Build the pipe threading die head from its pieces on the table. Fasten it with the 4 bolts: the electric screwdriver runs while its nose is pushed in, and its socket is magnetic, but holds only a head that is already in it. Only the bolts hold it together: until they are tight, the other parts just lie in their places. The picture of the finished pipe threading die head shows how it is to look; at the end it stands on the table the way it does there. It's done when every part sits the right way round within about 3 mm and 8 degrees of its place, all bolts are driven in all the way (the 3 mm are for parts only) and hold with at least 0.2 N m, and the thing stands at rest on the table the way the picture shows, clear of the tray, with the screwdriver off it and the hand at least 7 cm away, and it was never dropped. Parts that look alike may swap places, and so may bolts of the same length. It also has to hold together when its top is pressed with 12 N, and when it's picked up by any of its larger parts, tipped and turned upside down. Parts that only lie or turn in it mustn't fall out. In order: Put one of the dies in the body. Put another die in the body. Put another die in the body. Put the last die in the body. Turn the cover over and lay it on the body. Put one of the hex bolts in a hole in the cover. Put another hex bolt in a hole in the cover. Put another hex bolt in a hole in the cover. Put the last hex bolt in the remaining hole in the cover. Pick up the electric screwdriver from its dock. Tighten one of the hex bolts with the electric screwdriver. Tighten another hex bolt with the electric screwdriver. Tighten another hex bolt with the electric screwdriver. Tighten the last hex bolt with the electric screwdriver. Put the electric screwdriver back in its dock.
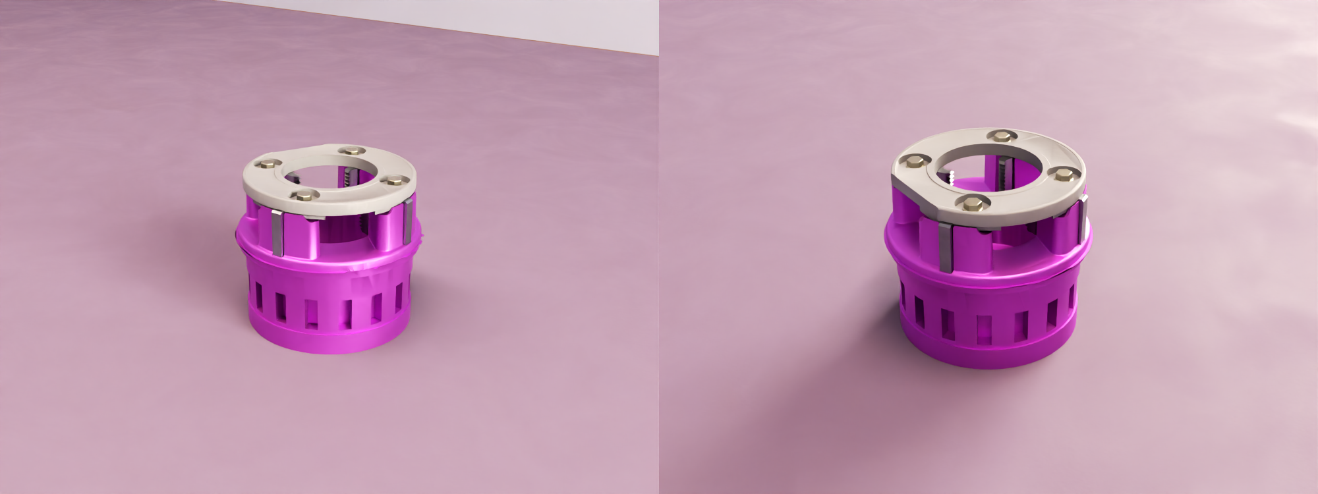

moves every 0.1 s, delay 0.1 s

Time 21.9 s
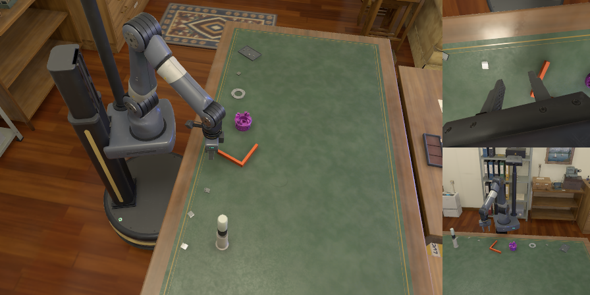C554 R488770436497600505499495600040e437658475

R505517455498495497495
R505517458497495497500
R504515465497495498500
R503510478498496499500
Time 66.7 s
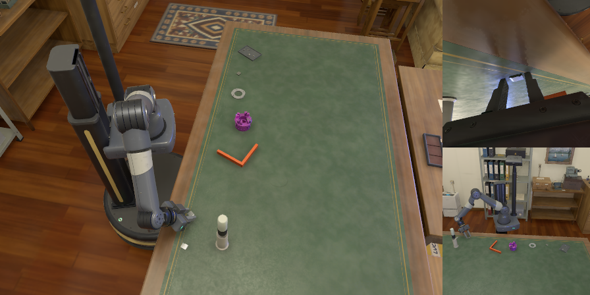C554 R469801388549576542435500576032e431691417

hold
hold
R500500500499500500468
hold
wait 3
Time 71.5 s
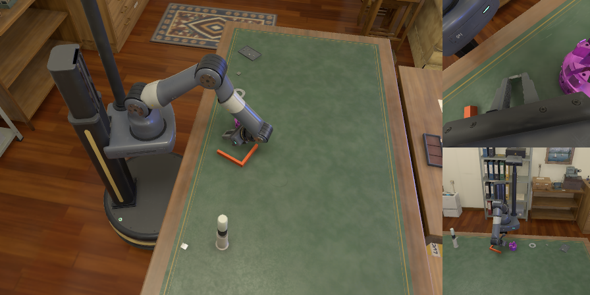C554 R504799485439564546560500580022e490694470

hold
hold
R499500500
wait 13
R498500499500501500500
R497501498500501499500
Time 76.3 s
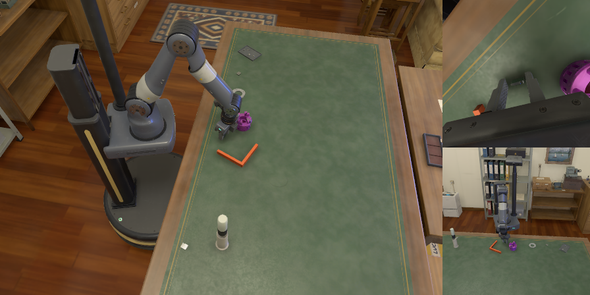C554 R502801485490599508560500580034e467670483

R500500499494500492500
R500500499497500496500
R500500500499500499466
hold
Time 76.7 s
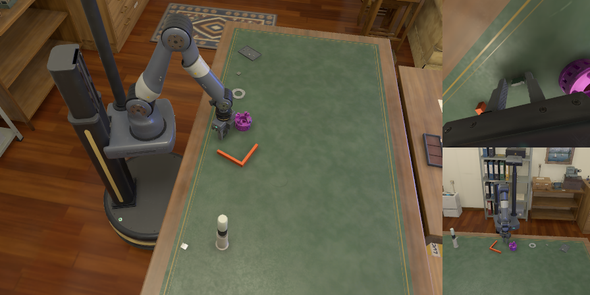C554 R502801485500600499560500580034e463667487

hold
hold
hold
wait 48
R499495500
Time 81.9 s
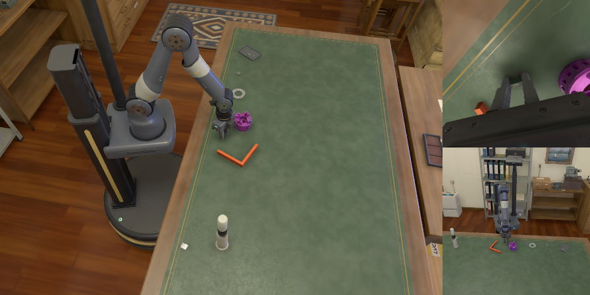C554 R502801485500600499560500580022e463667487

R498489500
R501478502501500498500
R505466505501500497500
R510458508501500495500
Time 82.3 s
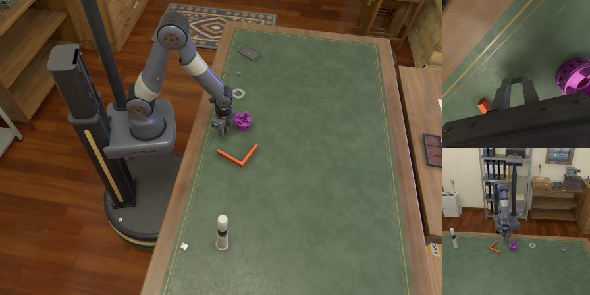C554 R502796485501600500560499580022e458665487

R516455511502500494500
R522461516503500497500
R528472522504500502500
R533487528506500509500
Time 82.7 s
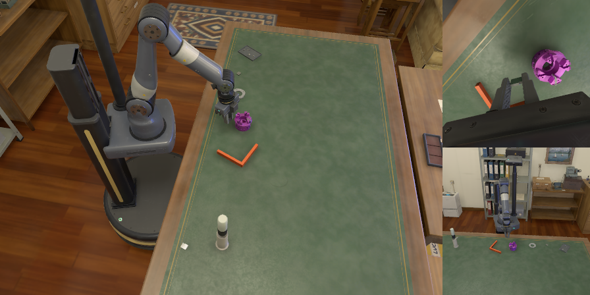C554 R508778490508600502560493580022e445659489

R534504530507499514500
R531515528506499516500
R528518525505500514500
R519517516504500509500
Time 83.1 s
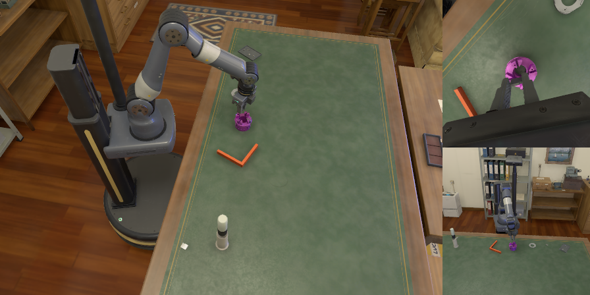C554 R523777503490599511560498580022e463667492

R508514506502500504500
R501508501
hold
hold
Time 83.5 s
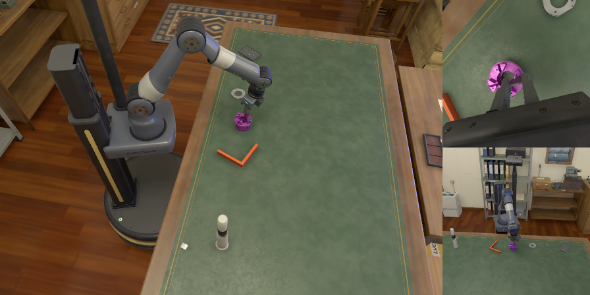C554 R528783507481597514560500580022e473674493

R499500499
hold
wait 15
R500502500
R500504500
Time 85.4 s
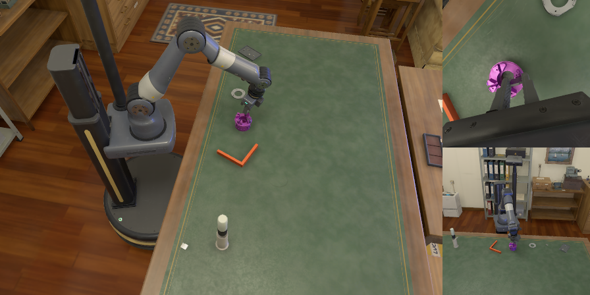C554 R528784507481597514560500580022e473674493

R499505500
R499503500
R499502500
hold
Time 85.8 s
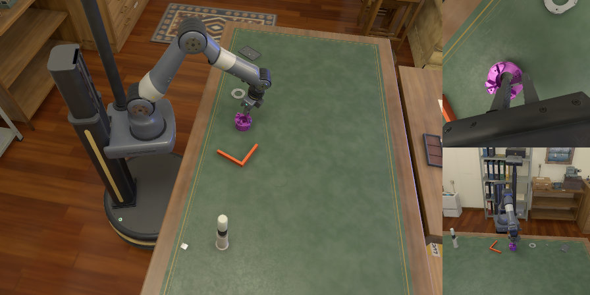C554 R528786507481597514560500580022e474675493

R499500499500500499500
R500499499499500498500
R500499499496500495500
R500500500493500491500
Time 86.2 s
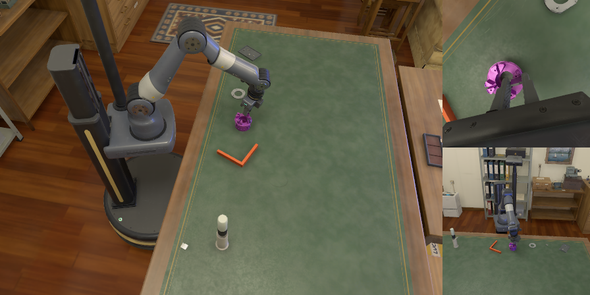C554 R528786507483598513560500580022e474675493

R499502500493500490500
R499502500494500491500
R499503501495500494500
R499503501496500495500
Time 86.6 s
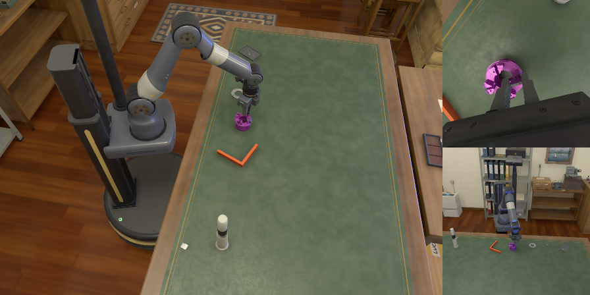C554 R528787507497600503560500580022e469671496

R499504500498500497500
R498505499
R498505499
R498504499
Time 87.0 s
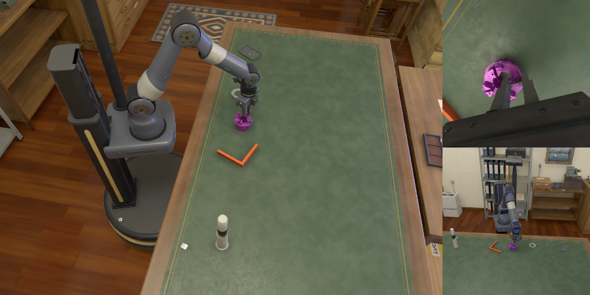C554 R528789507500600500560500580022e468671497

R499503499
R499502500
hold
hold
